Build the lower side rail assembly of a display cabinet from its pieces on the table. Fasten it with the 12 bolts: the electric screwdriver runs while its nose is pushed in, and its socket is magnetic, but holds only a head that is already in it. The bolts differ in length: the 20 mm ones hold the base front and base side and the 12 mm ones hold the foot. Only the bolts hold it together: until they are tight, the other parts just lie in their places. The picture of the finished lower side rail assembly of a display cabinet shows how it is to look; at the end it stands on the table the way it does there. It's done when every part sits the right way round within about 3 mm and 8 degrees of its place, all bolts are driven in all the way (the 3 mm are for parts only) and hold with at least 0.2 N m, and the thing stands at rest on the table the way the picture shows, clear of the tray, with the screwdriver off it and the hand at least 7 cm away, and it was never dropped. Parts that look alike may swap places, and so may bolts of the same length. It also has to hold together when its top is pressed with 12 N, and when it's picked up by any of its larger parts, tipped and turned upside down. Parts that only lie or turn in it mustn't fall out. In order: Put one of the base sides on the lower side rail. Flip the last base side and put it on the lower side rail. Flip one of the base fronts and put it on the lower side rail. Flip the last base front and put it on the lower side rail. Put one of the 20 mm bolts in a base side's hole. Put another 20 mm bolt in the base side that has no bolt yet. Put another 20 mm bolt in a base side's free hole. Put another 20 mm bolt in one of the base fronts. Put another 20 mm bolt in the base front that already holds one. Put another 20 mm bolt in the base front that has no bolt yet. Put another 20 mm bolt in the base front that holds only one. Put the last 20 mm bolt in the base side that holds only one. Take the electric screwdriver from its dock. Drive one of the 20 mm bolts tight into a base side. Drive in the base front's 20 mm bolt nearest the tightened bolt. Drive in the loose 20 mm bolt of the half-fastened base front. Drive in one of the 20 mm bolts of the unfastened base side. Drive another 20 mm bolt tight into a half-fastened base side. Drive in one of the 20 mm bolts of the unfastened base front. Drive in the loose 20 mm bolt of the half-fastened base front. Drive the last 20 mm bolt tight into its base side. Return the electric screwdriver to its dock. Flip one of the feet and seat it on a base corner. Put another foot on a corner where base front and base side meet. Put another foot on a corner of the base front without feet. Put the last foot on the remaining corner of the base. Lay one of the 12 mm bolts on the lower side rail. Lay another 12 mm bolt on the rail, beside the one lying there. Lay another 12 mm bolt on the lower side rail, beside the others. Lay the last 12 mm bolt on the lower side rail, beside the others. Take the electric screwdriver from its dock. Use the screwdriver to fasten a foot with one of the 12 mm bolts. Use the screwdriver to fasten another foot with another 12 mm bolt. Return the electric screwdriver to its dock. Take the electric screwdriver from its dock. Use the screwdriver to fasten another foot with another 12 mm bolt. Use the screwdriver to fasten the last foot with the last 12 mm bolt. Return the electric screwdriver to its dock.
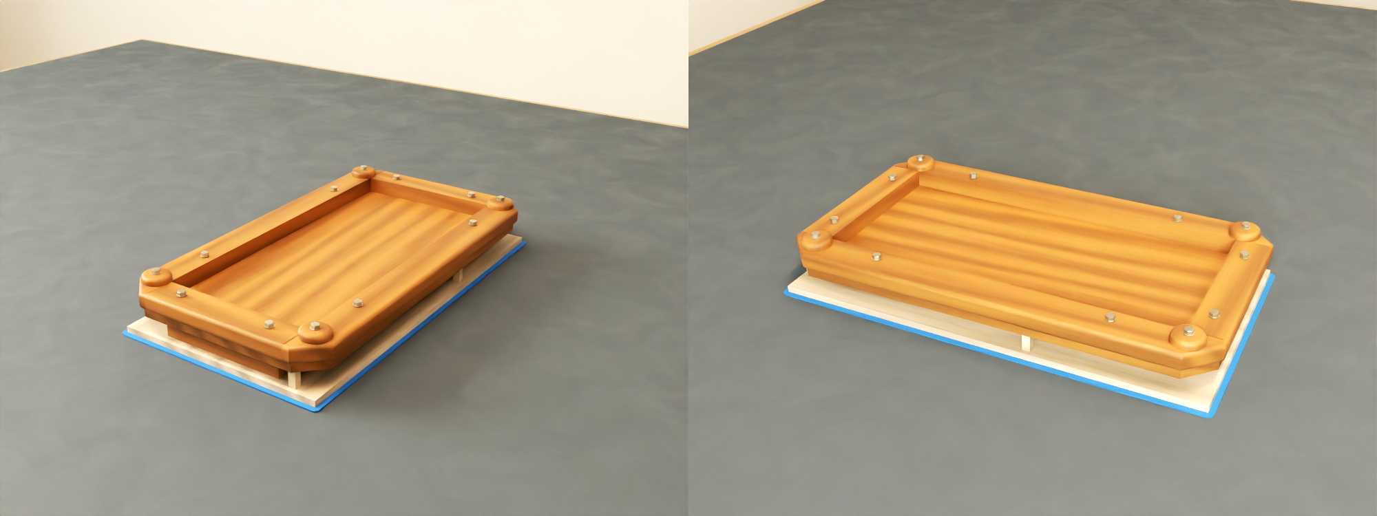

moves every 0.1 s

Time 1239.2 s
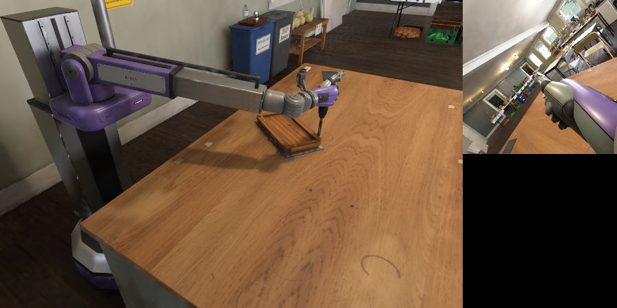C535 R590607525525505597597497475000t566595579i522534569m505533573r489531573l472543576e527606489

hold
hold
hold
hold
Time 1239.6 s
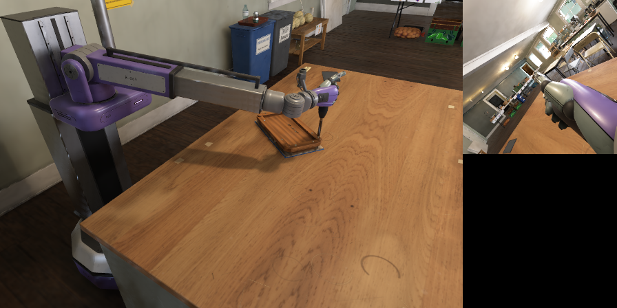C535 R590607525525505597597497475000t566595579i522534569m505533573r489531573l472543576e527606489

hold
hold
hold
hold
